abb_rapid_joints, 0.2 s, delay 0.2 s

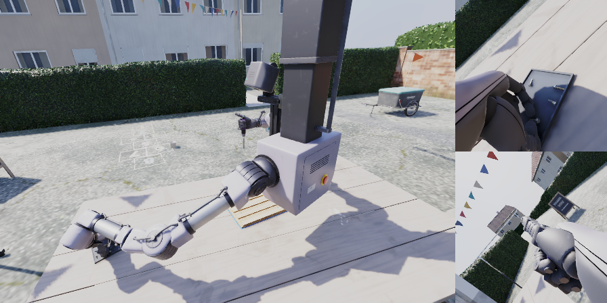R joints 41 32 98 108 -70 48, 570 -198 347, -29 96 2, 96 28 6, 0, tips 65 95 80, 21 35 64, 5 32 59, -11 30 58, -28 41 70. L joints 19 64 60 91 -75 -63, 440 677 0, 0 1 -100, -84 54 0, 0, tips 16 -36 108, 22 -57 109, 5 -44 74, -11 -40 66, -27 -38 60. Torso joints 292. Base. Camera -397 649 734, 72 -56 -41, -63 -78 -5
T_ROB_R: MoveAbsJ [40.8,32.2,98.0,108.1,-70.1,47.8], vmax, fine, tool0;
T_ROB_R: g_MoveTo 0.0;
T_ROB_R: Set_thumb [65.4,95.3,79.9];
T_ROB_R: Set_index [21.0,34.8,64.2];
T_ROB_R: Set_middle [5.0,31.7,59.0];
T_ROB_R: Set_ring [-10.6,30.2,57.6];
T_ROB_R: Set_little [-27.6,41.1,70.0];
T_ROB_L: MoveAbsJ [18.8,64.1,60.0,90.7,-75.3,-62.6], vmax, fine, tool0;
T_ROB_L: g_MoveTo 0.0;
T_ROB_L: Set_thumb [15.7,-36.1,107.6];
T_ROB_L: Set_index [21.8,-56.6,108.8];
T_ROB_L: Set_middle [5.0,-43.7,74.0];
T_ROB_L: Set_ring [-11.3,-39.9,66.0];
T_ROB_L: Set_little [-27.1,-37.7,59.6];
Set_torso [291.7];
Set_base [0.0,0.0,0.0];

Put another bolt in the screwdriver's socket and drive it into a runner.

T_ROB_R: MoveAbsJ [40.9,32.2,97.9,107.9,-70.4,47.9], vmax, fine, tool0;
T_ROB_R: Set_thumb [64.4,95.8,79.9];
T_ROB_R: Set_index [21.0,37.1,61.0];
T_ROB_R: Set_middle [5.0,35.7,56.4];
T_ROB_R: Set_ring [-10.6,32.2,54.8];
T_ROB_R: Set_little [-27.7,41.9,69.6];
T_ROB_L: MoveAbsJ [18.4,64.0,60.2,90.7,-75.0,-62.5], vmax, fine, tool0;
T_ROB_L: Set_thumb [16.5,-41.8,104.7];
T_ROB_L: Set_index [21.8,-51.9,106.0];
T_ROB_L: Set_middle [5.0,-43.8,68.8];
T_ROB_L: Set_ring [-11.4,-40.0,60.5];
T_ROB_L: Set_little [-27.1,-37.7,56.2];
